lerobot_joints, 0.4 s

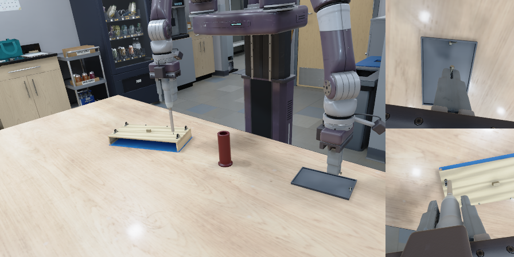R joints -26 47 34 73 -1 25 1, 452 3 201, 2 0 -100, 43 -90 1, 36. L joints 51 80 20 58 -1 22 -136, 338 537 57, 0 1 -100, 100 7 0, 2. Torso joints 890. Base. Camera 1031 804 487, -59 -70 -39, -73 67 -10
{"right_j1.pos": -26.1, "right_j2.pos": 46.6, "right_j3.pos": 34.5, "right_j4.pos": 72.8, "right_j5.pos": -0.8, "right_j6.pos": 24.8, "right_j7.pos": 1.5, "right_grip.pos": 38, "left_j1.pos": 51.3, "left_j2.pos": 80.2, "left_j3.pos": 19.5, "left_j4.pos": 57.8, "left_j5.pos": -0.8, "left_j6.pos": 22.2, "left_j7.pos": -136.2, "left_grip.pos": 2, "t1.pos": 889.7, "forward.pos": 0.0, "left.pos": 0.0, "turn_left.pos": 0.0}

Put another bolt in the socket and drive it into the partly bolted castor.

{"right_j1.pos": -26.0, "right_j2.pos": 48.2, "right_j3.pos": 34.4, "right_j4.pos": 71.6, "right_j5.pos": -1.0, "right_j6.pos": 24.3, "right_j7.pos": 1.5, "right_grip.pos": 0, "left_j1.pos": 47.5, "left_j2.pos": 73.5, "left_j3.pos": 19.2, "left_j4.pos": 69.1, "left_j5.pos": 1.5, "left_j6.pos": 23.0, "left_j7.pos": -120.7, "left_grip.pos": 0, "t1.pos": 899.9, "forward.pos": 0.0, "left.pos": 0.1, "turn_left.pos": 0.0}
